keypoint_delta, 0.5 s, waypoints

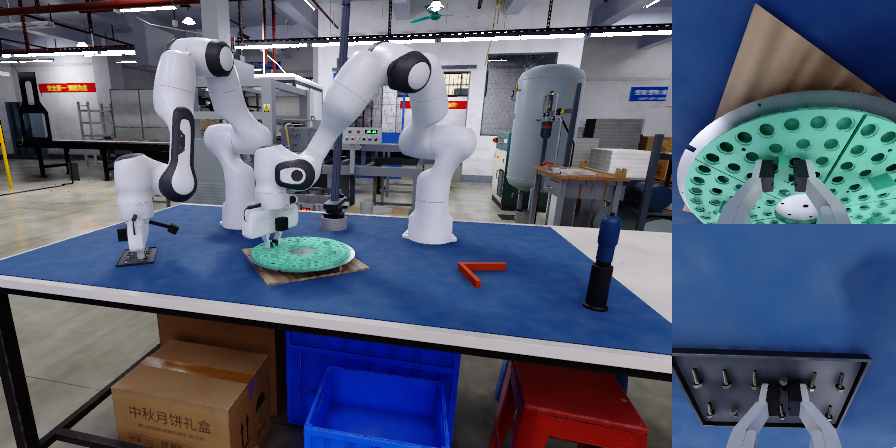R -566 365 1068, 0 100 0, 38 0 -93, 7. L -187 336 1096, 0 100 0, 57 0 82, 17. Camera 380, 0 24 97, 100 -1 0

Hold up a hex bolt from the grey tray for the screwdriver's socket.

R503501501499501499499501499 L504457499522501534477501468
